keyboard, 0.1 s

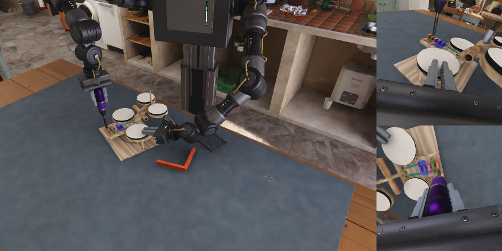R -365 602 924, 0 100 0, -82 0 -58, 35. L -183 733 887, -92 22 33, 34 0 94, 8. Camera 823, 0 62 78, 100 0 0

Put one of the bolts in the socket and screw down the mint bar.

R> f1 x10
